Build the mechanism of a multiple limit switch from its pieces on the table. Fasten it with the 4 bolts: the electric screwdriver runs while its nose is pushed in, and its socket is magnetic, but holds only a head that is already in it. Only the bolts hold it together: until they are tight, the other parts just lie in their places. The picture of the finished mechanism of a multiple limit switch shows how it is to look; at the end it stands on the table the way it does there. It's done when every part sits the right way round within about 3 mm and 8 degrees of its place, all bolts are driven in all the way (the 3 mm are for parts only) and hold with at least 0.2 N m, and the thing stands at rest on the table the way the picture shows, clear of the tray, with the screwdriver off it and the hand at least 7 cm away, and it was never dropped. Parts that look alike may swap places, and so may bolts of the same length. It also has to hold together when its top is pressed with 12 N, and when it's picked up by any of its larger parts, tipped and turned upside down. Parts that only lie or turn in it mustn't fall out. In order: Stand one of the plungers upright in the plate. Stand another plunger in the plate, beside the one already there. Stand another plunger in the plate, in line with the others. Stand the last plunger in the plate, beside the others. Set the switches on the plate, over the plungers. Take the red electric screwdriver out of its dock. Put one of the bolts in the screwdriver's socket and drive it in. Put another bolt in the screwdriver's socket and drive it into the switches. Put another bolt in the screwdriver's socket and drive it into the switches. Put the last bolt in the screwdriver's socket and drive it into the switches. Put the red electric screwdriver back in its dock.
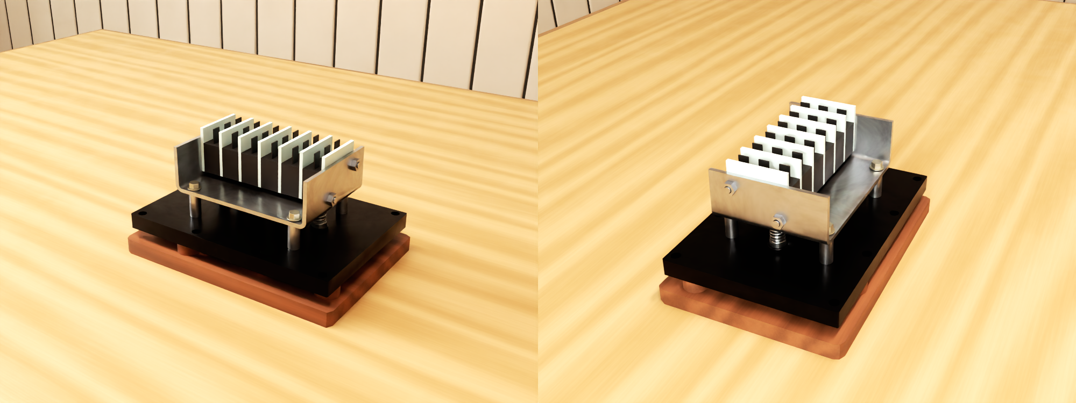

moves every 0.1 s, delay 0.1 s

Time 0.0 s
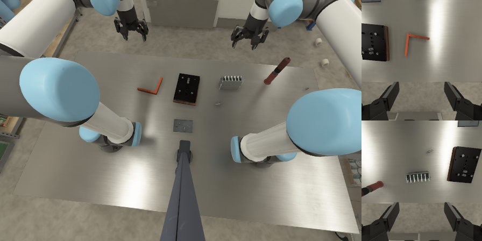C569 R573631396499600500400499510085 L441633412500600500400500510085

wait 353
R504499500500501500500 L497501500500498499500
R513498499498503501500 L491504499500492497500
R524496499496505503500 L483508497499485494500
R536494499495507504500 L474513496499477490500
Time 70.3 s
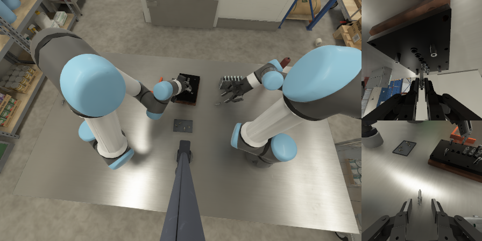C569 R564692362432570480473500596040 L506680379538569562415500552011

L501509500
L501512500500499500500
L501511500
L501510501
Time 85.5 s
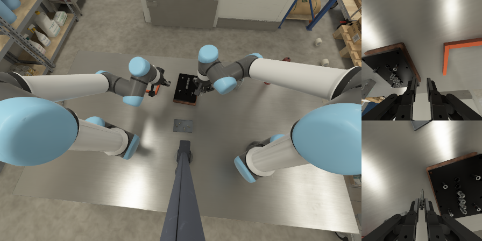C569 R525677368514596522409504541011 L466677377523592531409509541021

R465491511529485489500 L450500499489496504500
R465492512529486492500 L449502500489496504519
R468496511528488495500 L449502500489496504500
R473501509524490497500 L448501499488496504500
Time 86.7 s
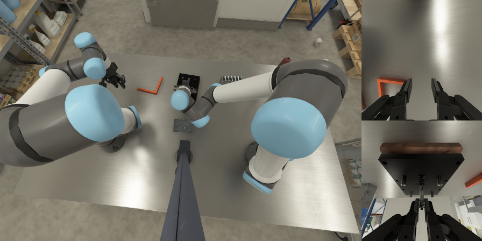C569 R506681374513570570402499519011 L404679374511599489403513520040

R500501500 L445502498488497504500
L445502496489496504500
L446501496489496504500
L447501497488497504500
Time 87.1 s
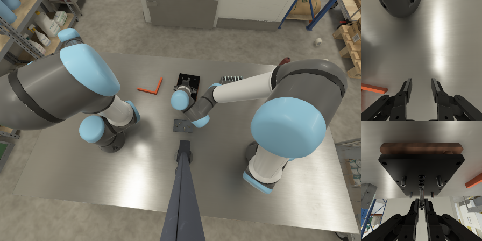C569 R506681374513570570402500519011 L381679372509596474402512512040

L448502499488497504500
L448503499489497504500
L448504498489496504500
L448504496488496504500
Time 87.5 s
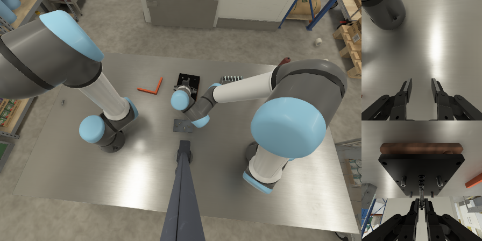C569 R506681374513570570402500519011 L359680371507591458401510505040

L448502496488497504500
L448501497489497503500
L447502499489497503500
L449502500489497504500
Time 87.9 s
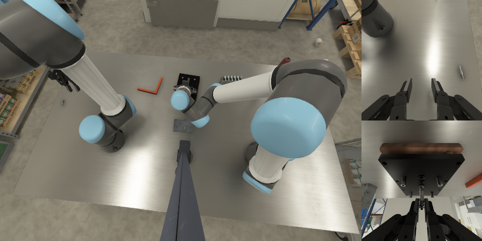C569 R506681374513570570402500519011 L337680369507583445400507498040

L448503500488497504500
L451505499489497503500
L457510498491497502500
L465515499493498502500
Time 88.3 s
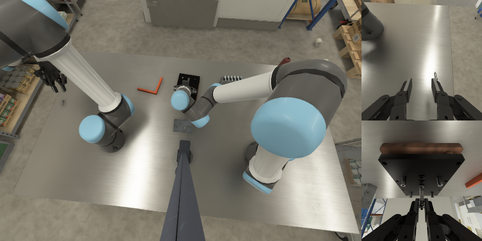C569 R506681374513570570402500519011 L316682368508574433400503492040

L478520500495499502500
L489522500
R500500500501500500500 L495519501
L498513501
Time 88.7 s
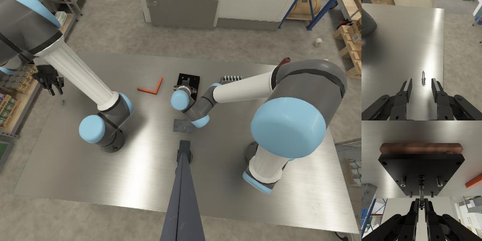C569 R506681374513570571402499519011 L310690368508571430400501490040

L500506501
hold
hold
hold
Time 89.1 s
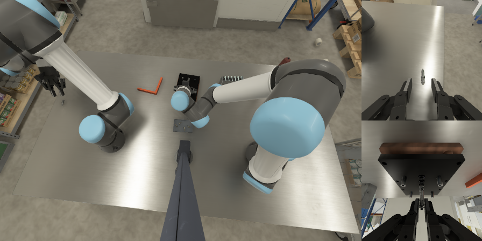C569 R506681374513569571402499519011 L310692368507571430400500491040

hold
L500500500499500500500
hold
L500501500500500500500
hold
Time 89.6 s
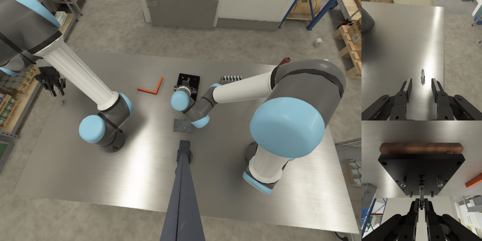C569 R506681374513569571402499519011 L310692368507571430400500491040

L500500500
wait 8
R500504500
R500509500
R500511500500501500500
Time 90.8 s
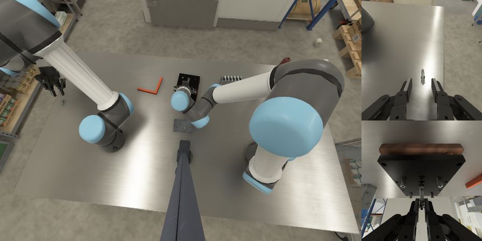C569 R506683374513569571402499519011 L310692368507571430400500491040

R500510500
R500509500
R500509500
R500508500
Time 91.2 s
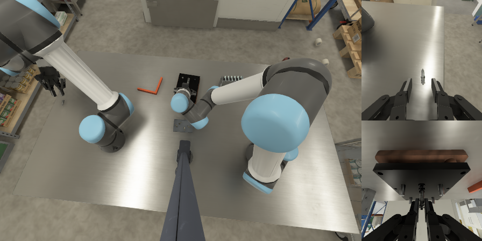C569 R506688374514569571402500520011 L310692368507571430400500491040

R500509500
R500509500
R500509500
R500506500
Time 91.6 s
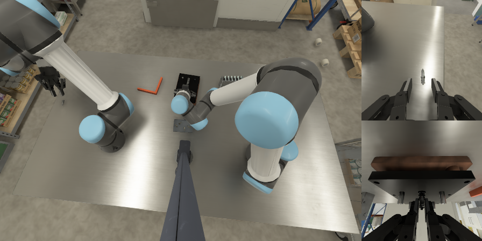C569 R506691374514570571402499520011 L310692368507571430400500491040

hold
hold
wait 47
L500503498500500500488
L499510494500499500500
